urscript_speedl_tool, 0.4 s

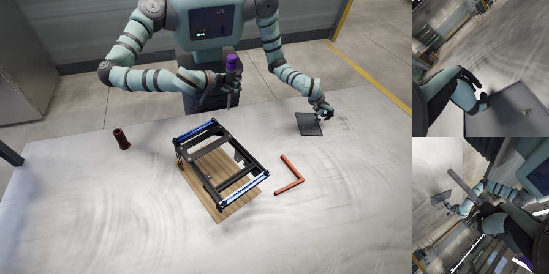R 116 445 579, 94 17 -29, 26 19 95, 0, tips 31 55 85, 16 29 61, 4 28 61. L 510 723 678, 1 99 -14, -99 0 -11, 5, tips 15 -27 90, 15 -52 92, 5 -36 62. Base. Camera 744, -3 77 64, 100 4 0

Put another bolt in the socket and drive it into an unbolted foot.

speedl(in_tool([0.000, 0.000, 0.000, 0.00, 0.00, 0.00]), a=5) # right
rq_move(255) # right
set_thumb([0.000, 0.000, 0.000]) # right
set_index([0.000, 0.000, 0.000]) # right
set_middle([0.003, -0.003, 0.000]) # right
speedl(in_tool([0.017, 0.010, -0.033, -0.07, -0.01, 0.55]), a=5) # left
rq_move(239) # left
set_thumb([0.000, 0.000, 0.000]) # left
set_index([0.000, 0.000, 0.000]) # left
set_middle([0.000, 0.000, 0.000]) # left
set_base([0.000, 0.000, 0.000])
